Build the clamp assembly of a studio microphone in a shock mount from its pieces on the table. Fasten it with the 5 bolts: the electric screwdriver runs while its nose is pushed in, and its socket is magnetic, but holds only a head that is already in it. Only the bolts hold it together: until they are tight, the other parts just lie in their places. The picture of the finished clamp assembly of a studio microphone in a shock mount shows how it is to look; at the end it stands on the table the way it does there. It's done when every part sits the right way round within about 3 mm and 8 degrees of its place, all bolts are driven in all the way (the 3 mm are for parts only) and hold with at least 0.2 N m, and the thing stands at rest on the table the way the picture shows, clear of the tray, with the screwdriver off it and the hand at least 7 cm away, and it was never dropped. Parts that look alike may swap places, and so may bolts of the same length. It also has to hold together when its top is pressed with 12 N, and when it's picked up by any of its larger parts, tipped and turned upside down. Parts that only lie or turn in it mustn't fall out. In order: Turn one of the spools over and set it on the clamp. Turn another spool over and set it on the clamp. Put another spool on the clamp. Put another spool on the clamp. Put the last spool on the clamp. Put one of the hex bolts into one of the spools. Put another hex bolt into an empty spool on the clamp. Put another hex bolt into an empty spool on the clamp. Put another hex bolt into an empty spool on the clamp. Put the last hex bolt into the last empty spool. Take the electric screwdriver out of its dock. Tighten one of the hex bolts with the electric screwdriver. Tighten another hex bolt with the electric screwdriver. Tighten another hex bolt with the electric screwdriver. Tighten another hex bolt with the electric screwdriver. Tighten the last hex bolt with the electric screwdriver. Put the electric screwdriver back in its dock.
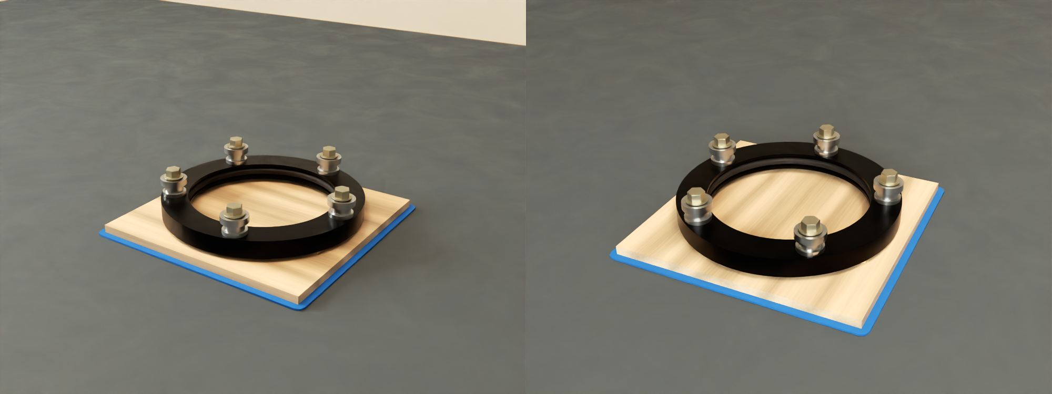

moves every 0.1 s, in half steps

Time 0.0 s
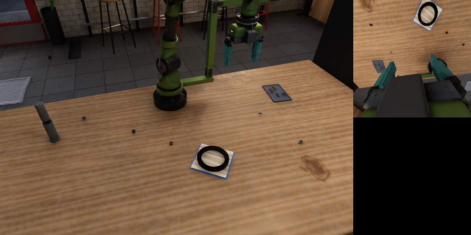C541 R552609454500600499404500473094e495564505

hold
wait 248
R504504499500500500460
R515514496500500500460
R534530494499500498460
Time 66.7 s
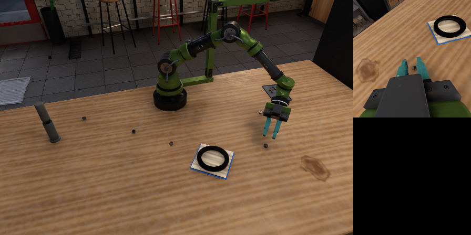C541 R586680431464559428411500545026e550600499

R500508500
R500522500
R498536501499500498500
R498542501
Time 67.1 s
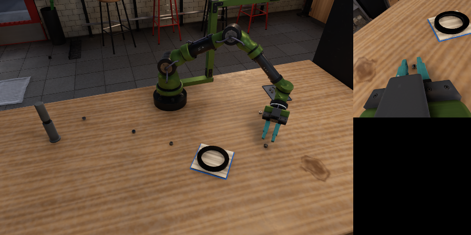C541 R586684431464559428411500545026e552602499

R498542501
R500536500500498500483
R500524500
R500510500
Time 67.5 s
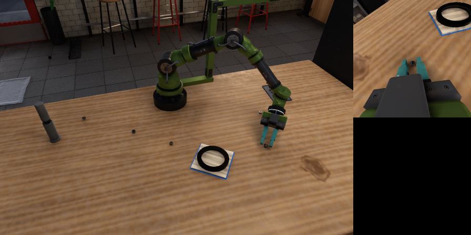C541 R585691431464559427410500544025e554606499

hold
hold
hold
R500500500500500500494
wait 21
R500498500
R500486500
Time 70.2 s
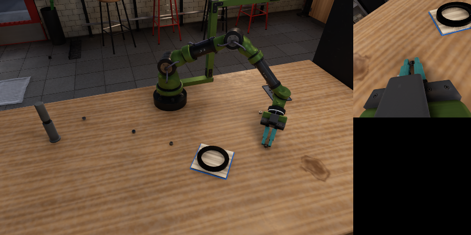C541 R585691431465559427410500544015e554606499

R499470498e486478488
R493458491508500497500e468458469
R486452478518498491500
R477458464526496488500
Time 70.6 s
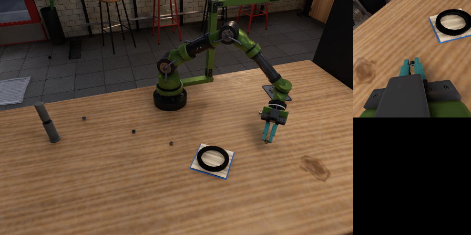C541 R584683429467564431410501543015e548598494

R470468455532496485500
R465478451535496486500
R462486454536496485500
R460490455536496485500
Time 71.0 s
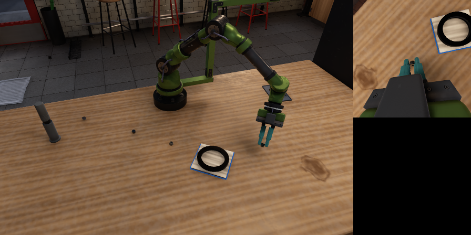C541 R575678418478584451408500540015e534589482

R458490456535496486500
R455490459535494486500
R452492461535494486500
R450494465536494487500
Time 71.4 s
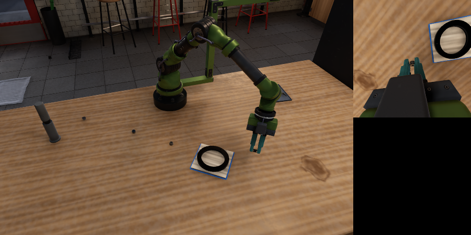C541 R565676409489596474407499536015e521586471

R447494471537494489500
R443492476537494489500
R441492480534494489500
R441492485534496489500
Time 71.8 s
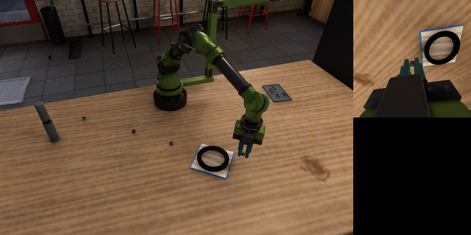C541 R554675405497600497405498532015e510588462

R439492490537496489500
R437494494537494489500
R435498498535494490500
R436502499537494492500
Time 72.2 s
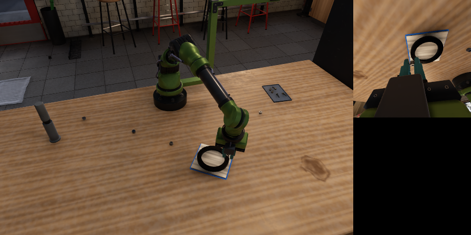C541 R539673403505596527404497528015e502594453

R439508500537494492500
R447522503532494493500
R457532503526494495500
R476536501516496498500
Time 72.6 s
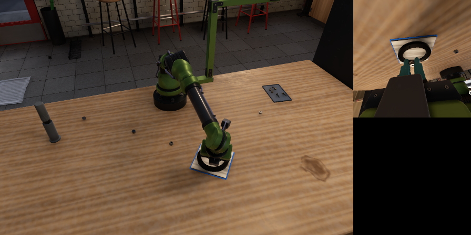C541 R528678403508587548403496523015e497605446

R492534499
R499520498500500500500
hold
R500502500
hold
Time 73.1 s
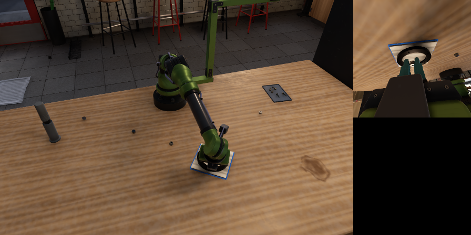C541 R528682403508587549403496523015e497608444

hold
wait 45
R502508493498500501500
R503520485497500502500
R502528486494500502500
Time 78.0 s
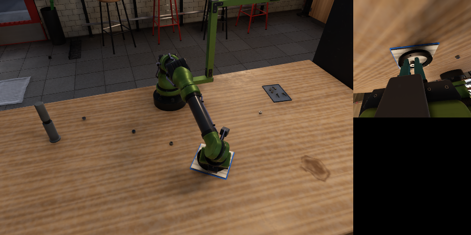C541 R528685401507588547403495523015e498610443

R501530492494502502500
R500522497
R499508498498500501500
R499500498
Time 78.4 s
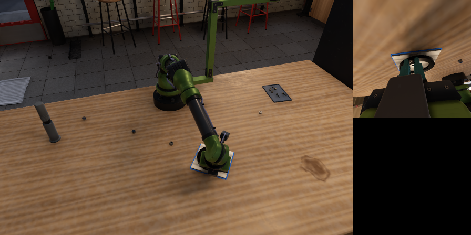C541 R528688400507589545403495524015e498612443

hold
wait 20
R503502500
hold
hold
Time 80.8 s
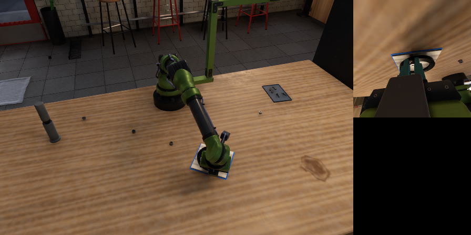C541 R529689400507589545403495524015e498612443

R500502500
hold
R500502500500500500515
R500502500500500500511
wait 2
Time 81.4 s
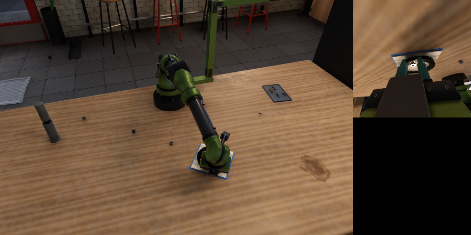C541 R529689400507589545403495524029e498612442

hold
hold
hold
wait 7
Re510496503
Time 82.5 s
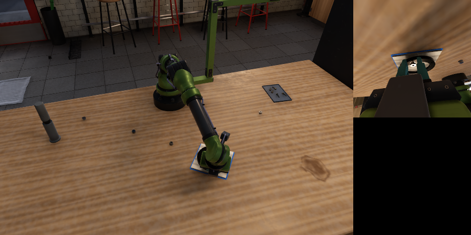C541 R529689400507589545403495524026e498612442

hold
R500500500
hold
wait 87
R500496500500500500504
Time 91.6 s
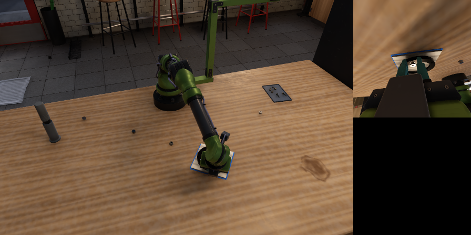C541 R529689400507589545403495524026e499612443

R500484500
R498468501497502500500
R495456506490508503500
R487454515481512505500
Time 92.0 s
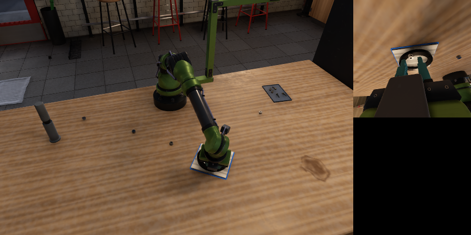C541 R528682401507591540404495528030e498605445

R477460526475516507500
R469470532475520510500
R461480538473522511500
R456488542473524511500
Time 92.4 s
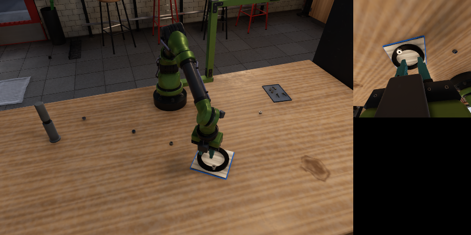C541 R521676409505598520410496542030e494586459

R453494544474524512500
R451498548477524513500
R449504552478524514500
R448508553480524513500
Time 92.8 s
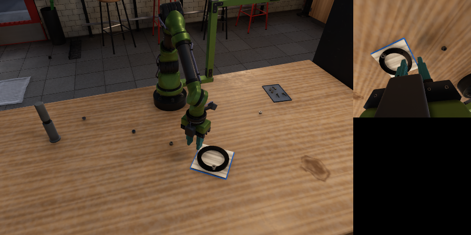C541 R510676419498600501419497559030e492573476

R443512554480526513500
R439514555483528514500
R439516558485530514500
R440520557487530513500
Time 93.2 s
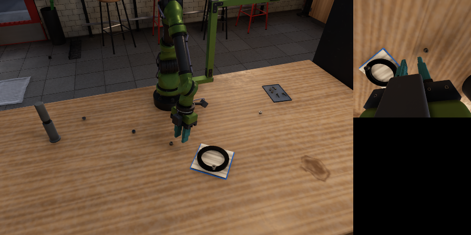C541 R497679432487599490434499575030e491567489

R448530548489528511500
R461540538493524508500
R477540523496516505500
R489534509
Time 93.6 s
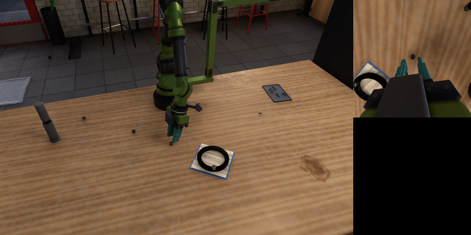C541 R490687438481597487445500584030e492567490

R497520502
hold
hold
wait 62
R499508498
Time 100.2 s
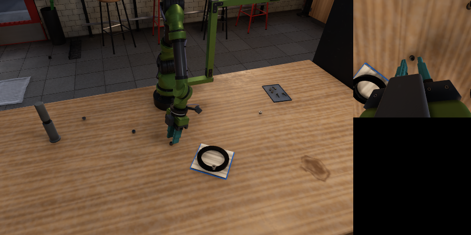C541 R490689438481597487445500584030e493568487

R498516497502502499500
R496522498
R497522500500500500479
R500514500
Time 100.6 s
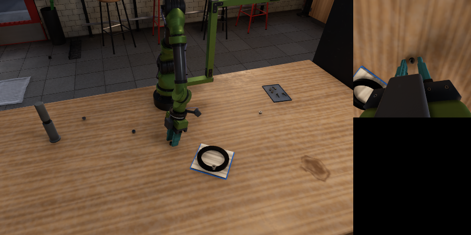C541 R489693438481597488446500584030e495570483

R500506500
hold
hold
R500500500
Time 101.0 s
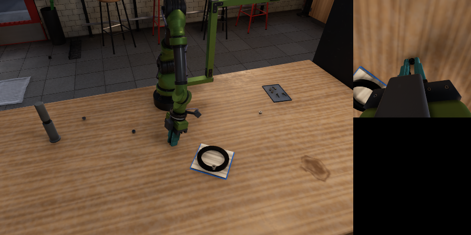C541 R489694438481597488446500584015e495570483

hold
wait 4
Re511500501
hold
hold
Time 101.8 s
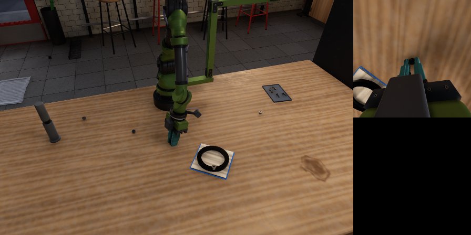C541 R489694438481597488446500584015e496570483

hold
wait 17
R500496500
R500480500
R502470499502502496500
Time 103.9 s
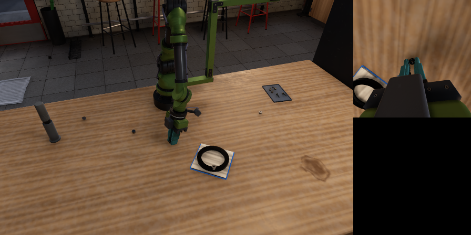C541 R489691438481598488446500584015e496569484

R502474499509502488500
R500482500512502480500
R504484499518504474500
R508486497519504470500
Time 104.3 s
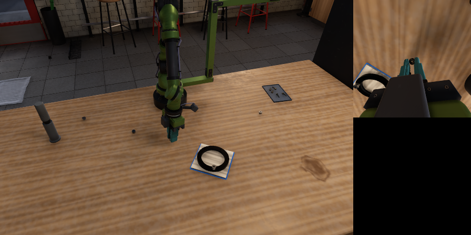C541 R490687438497600499448499585015e489568486

R512490493520504467500
R515492493519504465500
R517494492517504466500
R517496492517504466500
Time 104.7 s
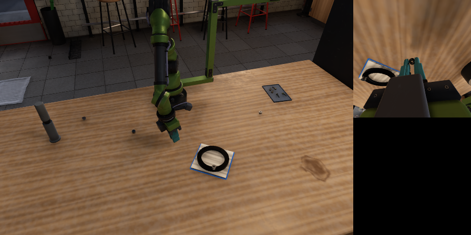C541 R493685436522597512451500587015e482570481

R517498492518504468500
R515498493518504468500
R515498493517504466500
R515498493517504466500
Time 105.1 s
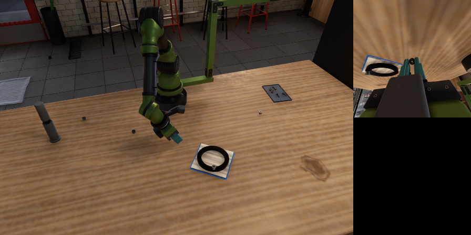C541 R496685435545586524453500589015e475576472

R517500492517504466500
R514502492517504466500
R512506493517504466500
R511512494517504466500
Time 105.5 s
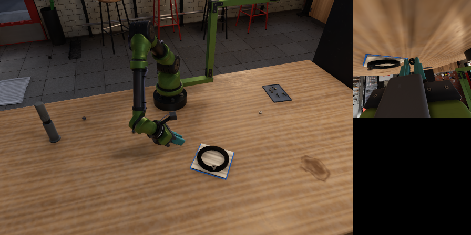C541 R500686433565568533456499590015e467584464

R508514497514504469500
R506516498510504474500
R502520499506502485500
R500522500504502495500
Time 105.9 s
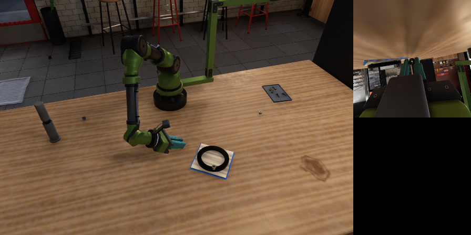C541 R500689433576555536458500591015e460594457

hold
R500504500500500500500
hold
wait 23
R499502498
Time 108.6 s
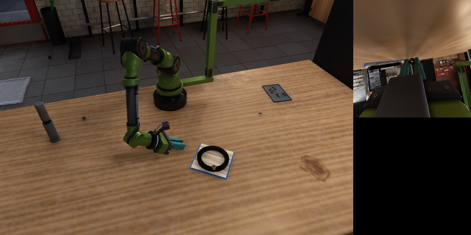C541 R500691433576554535458500591015e459595456

R498502497
R499504498
R500504500
hold
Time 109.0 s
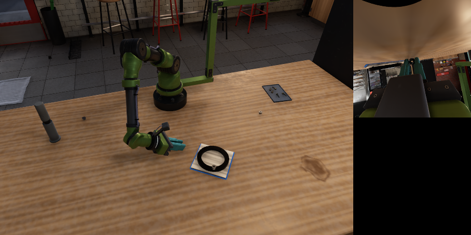C541 R500691432576554535458500591015e459596456

R500502500500500500514
R500502500500500500511
hold
hold
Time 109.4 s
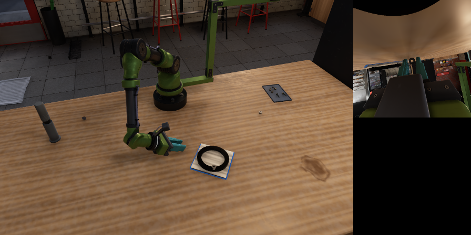C541 R500692432576554535458500591022e459596456

hold
hold
hold
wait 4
Re510498497
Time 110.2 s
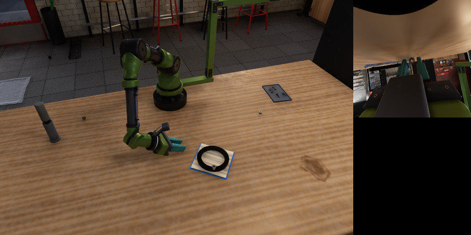C541 R500692432576554535458500591026e459596456

hold
hold
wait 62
R500498500
R500490500498502504500
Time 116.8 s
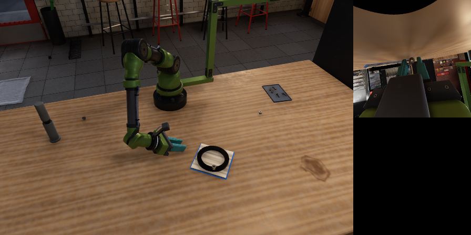C541 R500691432576554535458500591026e460596455

R500484500496502508500
R499488498492500516500
R500492500490500526500
R498494501486502531500
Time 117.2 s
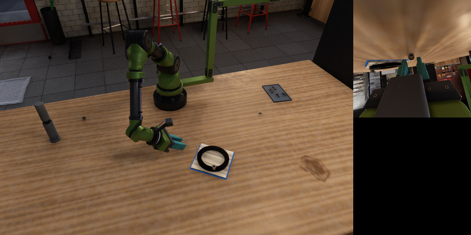C541 R500689432569565532459500591026e465589459

R498494501485504532500
R500496500486502534500
R500496500486502534500
R500496500486502534500
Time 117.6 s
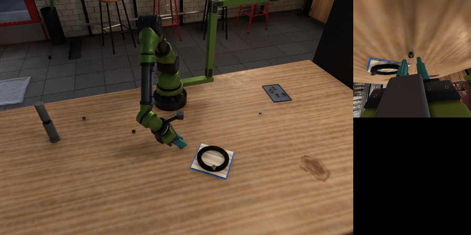C541 R500688432551583522461500592026e475579467

R499496498486502534500
R497496500487502535500
R497496500489502534500
R499496498487502533500
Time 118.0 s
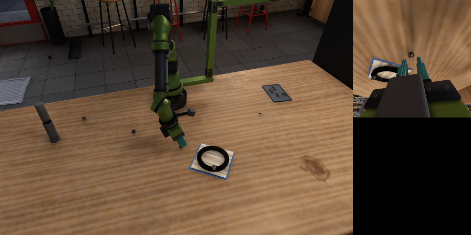C541 R500687432528595512462499593026e484573475

R499496498486502534500
R497496500486502534500
R497496500489502534500
R497496500489502534500
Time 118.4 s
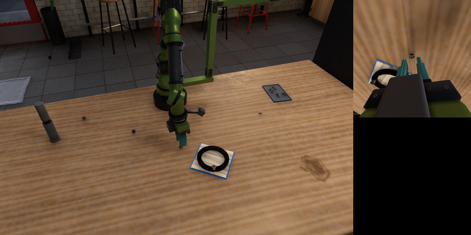C541 R499686432504600502464500593026e492570482

R497496500486502534500
R499496498486504534500
R499496498489504534500
R497498500489504534500
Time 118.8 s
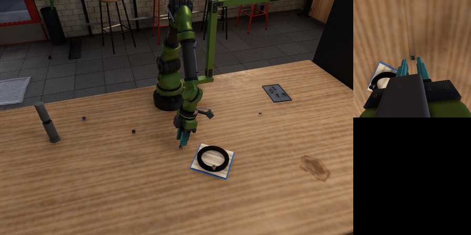C541 R499685432479597492465500594026e501570485

R496498501487504535500
R496496501487502535500
R497496500489502534500
R497498500489502534500
